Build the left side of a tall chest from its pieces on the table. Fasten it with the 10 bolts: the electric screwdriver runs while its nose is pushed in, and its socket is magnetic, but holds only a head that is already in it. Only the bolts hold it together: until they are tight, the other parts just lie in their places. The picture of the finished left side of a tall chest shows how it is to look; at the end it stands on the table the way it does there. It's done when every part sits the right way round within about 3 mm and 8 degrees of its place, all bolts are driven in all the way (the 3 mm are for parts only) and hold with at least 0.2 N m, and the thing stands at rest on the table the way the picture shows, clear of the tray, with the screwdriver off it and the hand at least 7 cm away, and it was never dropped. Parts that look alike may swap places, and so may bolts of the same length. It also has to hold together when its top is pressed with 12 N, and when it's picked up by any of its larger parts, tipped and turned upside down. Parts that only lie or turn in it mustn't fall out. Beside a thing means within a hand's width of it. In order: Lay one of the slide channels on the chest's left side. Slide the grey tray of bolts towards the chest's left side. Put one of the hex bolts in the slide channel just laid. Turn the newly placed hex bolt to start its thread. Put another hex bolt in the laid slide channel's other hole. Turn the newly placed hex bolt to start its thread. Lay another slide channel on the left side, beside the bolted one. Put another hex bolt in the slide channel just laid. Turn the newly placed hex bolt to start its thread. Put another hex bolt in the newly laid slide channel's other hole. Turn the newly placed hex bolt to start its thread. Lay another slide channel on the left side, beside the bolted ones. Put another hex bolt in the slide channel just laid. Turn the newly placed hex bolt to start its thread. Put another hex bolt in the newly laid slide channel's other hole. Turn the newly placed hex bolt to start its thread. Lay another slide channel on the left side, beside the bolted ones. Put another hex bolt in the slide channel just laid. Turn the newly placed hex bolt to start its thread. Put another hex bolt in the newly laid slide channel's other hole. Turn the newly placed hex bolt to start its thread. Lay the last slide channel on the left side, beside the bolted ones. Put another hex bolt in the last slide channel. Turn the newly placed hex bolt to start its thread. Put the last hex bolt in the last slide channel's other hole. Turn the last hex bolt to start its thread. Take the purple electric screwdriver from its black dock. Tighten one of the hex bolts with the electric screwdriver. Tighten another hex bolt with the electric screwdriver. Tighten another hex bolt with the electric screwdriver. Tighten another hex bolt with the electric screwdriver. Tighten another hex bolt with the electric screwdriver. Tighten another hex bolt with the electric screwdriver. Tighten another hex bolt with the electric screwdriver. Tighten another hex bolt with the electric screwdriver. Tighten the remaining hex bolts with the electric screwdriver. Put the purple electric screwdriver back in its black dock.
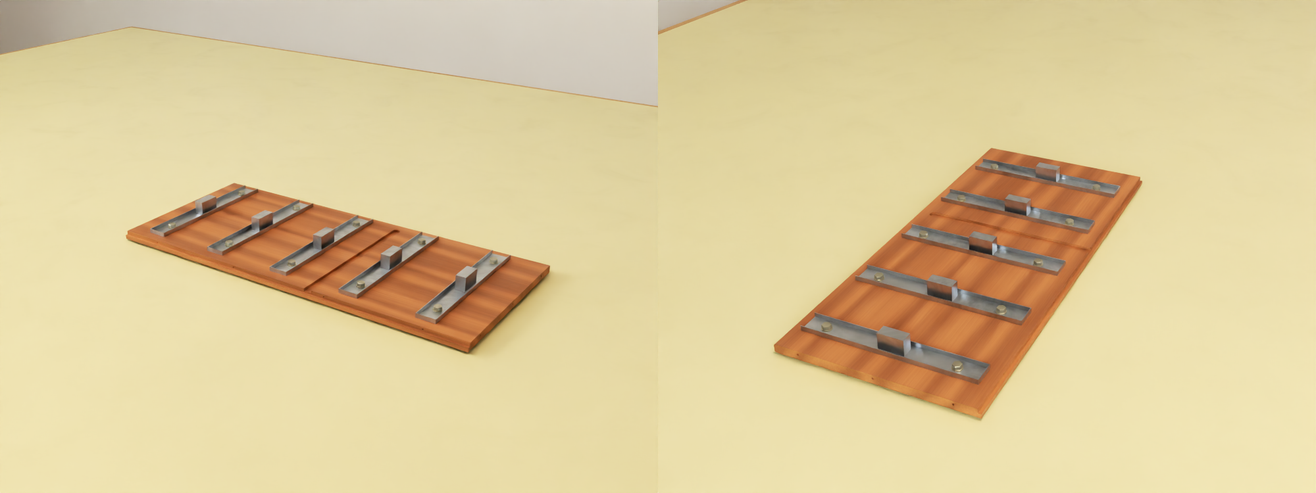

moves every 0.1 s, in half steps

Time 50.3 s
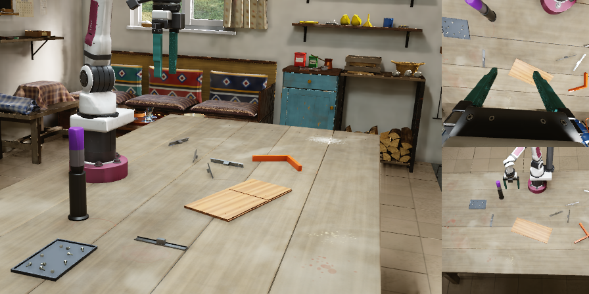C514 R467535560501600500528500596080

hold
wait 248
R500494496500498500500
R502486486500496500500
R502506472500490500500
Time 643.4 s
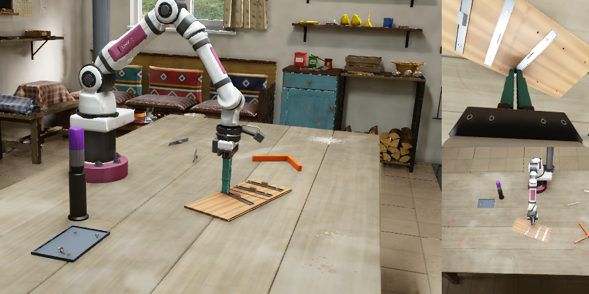C514 R506616587499600501469500405004

R500504500500526500500
hold
R500504500500500500500
hold
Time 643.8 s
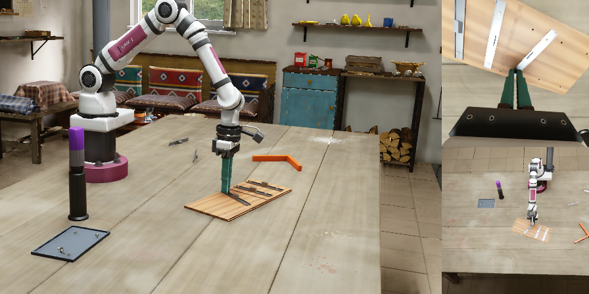C514 R506616587499600501463500407004

hold
hold
hold
R500500500
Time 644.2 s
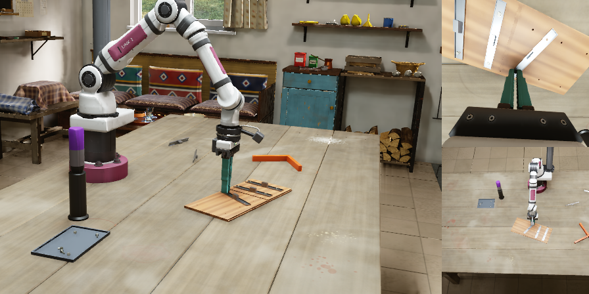C514 R506616587499600500463500407004

R500498500
hold
hold
hold
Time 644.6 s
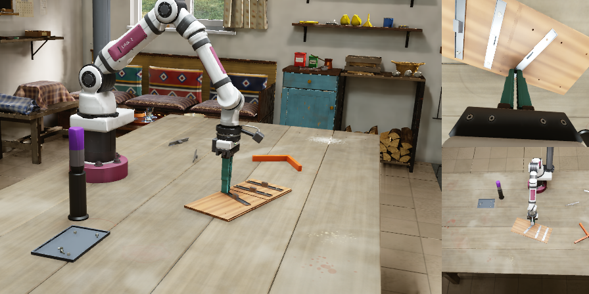C514 R506616587499600501463500407004

hold
hold
hold
hold
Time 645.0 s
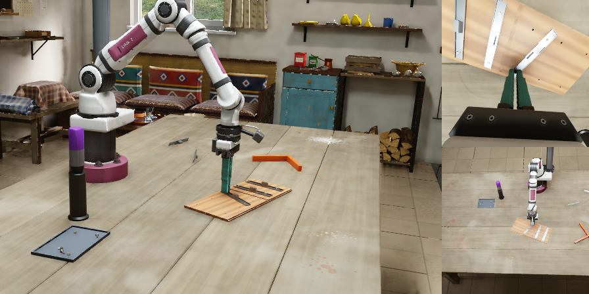C514 R506616587499600501464500407004

hold
hold
hold
hold
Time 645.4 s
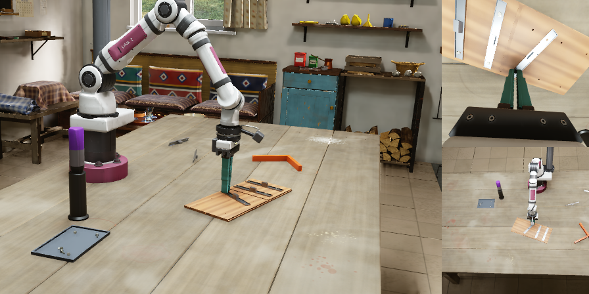C514 R506616587499600501464500407004

hold
hold
hold
hold
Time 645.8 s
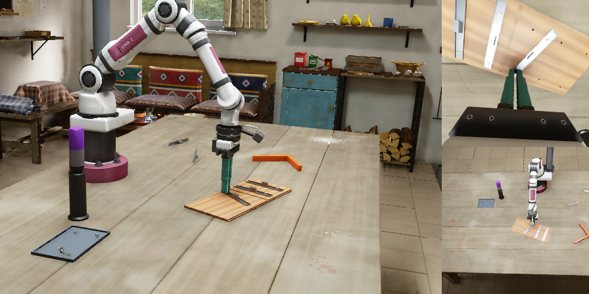C514 R506616587499600501464500407004

hold
hold
hold
hold
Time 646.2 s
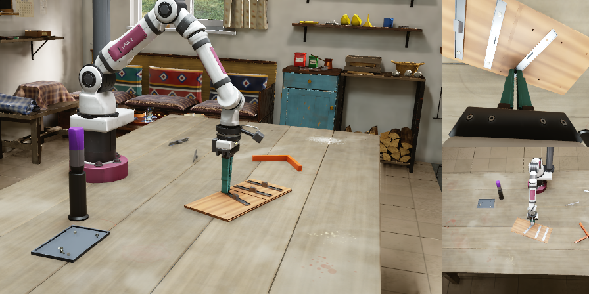C514 R506616587499600501464500407004

hold
hold
hold
hold
